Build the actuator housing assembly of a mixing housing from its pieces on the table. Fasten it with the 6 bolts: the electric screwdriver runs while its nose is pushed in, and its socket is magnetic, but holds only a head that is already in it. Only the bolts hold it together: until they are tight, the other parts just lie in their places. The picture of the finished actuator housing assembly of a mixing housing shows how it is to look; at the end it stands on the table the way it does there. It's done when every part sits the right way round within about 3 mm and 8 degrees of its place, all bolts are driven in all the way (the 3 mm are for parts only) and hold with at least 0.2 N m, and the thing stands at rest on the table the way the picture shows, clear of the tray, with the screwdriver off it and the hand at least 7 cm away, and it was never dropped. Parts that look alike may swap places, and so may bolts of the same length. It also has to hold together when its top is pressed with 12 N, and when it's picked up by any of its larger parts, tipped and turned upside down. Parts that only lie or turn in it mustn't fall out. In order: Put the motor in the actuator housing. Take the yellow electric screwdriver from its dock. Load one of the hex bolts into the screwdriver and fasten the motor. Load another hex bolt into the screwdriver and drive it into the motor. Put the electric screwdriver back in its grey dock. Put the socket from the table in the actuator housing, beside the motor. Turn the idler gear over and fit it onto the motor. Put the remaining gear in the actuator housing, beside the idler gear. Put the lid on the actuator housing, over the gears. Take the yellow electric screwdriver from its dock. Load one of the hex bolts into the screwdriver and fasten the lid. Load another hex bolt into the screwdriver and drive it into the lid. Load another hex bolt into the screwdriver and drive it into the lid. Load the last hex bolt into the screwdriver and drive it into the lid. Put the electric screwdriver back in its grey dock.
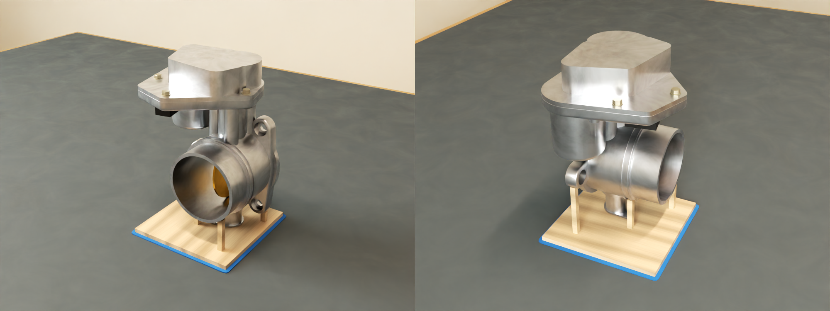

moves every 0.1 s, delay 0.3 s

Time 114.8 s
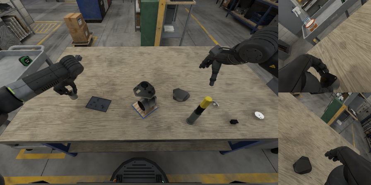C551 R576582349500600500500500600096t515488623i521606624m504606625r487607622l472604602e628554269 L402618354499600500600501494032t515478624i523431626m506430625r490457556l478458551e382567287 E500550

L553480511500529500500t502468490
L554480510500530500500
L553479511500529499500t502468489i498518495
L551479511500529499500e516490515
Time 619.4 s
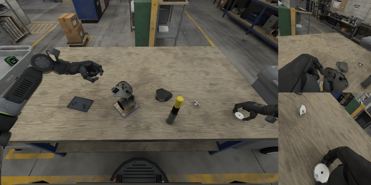C551 R655652334500600500461501592044t515516624i524575626m506575625r490542556l478541551e620590255 L450591353572564474466500406010t518471609i517434613m506457574r490460566l479461560e380585274 E500550

Lt497510498i500493499
hold
Rt501516498
hold
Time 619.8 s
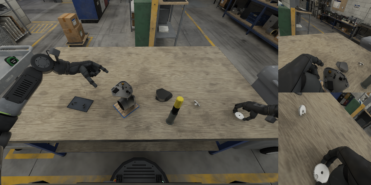C551 R655652334500600500461501592044t514516624i524575625m506575625r490543556l478541551e620590255 L450591353572564474466500406066t517508624i515398625m506457574r490460566l479461560e380585274 E500550

hold
hold
hold
hold
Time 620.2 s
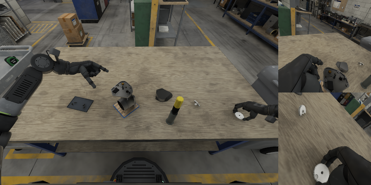C551 R655652334500600500461501592044t514516625i524575625m506575625r490543556l478541551e620590255 L450591353572564474466500406071t515512623i515394624m506457574r490460566l479461560e380585274 E500550

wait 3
R500498499 L500499499t500492502i500502501
R500490499 L502498497503500497500t500486502i500508502
R500480500 L505496495506500493500t500484501i500511501
R498468500500501500500 L509493491510499487500t500489500i500511500
R494462500499502501500t501509498i500493499m500494499r500501500 L514490489513499483500t500498500i500507499
R483460500495505504500t501506499i500494500m500494500 L518489487516499480500t500498500i500499500
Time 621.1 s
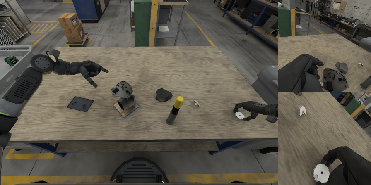C551 R655649334501600499461501592029t515526623i523570625m506570624r490543556l478541551e621589253 L451591352575562476466505406054t515499625i515403626m506457574r490460566l479461560e379586272 E500550

R501508499500499500500t501505499i500495499m500495500 L495502502497500504500t500492500i500504501m500500499r500500499l500500499
Rt500504499i500496499m500496500 Lt500489500i500507501m500500497r500500497l500500497
Rt500504499i500496499m500496499 Li500507500
R500499503501500499500i500497500m500496500 Lm500500497r500500497l501500497
